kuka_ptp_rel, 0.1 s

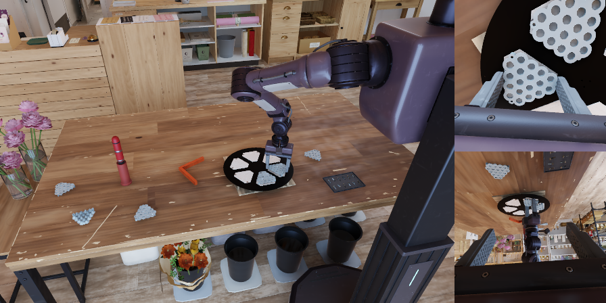R joints 29 74 -45 111 -56 25 31, 398 -180 1045, 0 77 -64, -100 0 0, 100. L joints 62 44 -107 87 -52 -18 102, 408 235 805, 0 0 -100, 47 88 0, 74. Torso joints 873. Base. Camera -599 658 1644, 80 -16 -58, -20 -98 -1

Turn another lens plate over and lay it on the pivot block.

L: PTP_REL {A1 -0.01, A2 0.02, A3 -0.01, A4 -0.01, A5 -0.05, A6 0.03, A7 -0.01}
L: GRIP(87.7)
